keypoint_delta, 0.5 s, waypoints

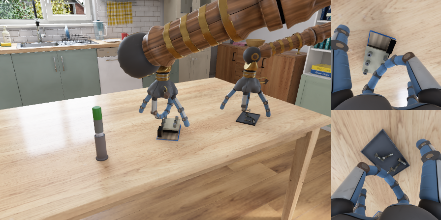R 412 474 1155, 0 100 0, -43 0 -90, 0, tips 0 -9 163, 115 0 177, 0 8 161, -116 0 177. L -11 447 999, 0 100 0, -58 0 -82, 0, tips 0 9 162, 127 0 172, -1 -10 162, -127 0 171. Base. Camera 524, 0 38 93, 100 0 0

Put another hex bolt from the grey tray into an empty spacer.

R500500500t500504497i500500500m500494496r500500500 L500501502t500497498i500500500m500504497r501500500 B500500500
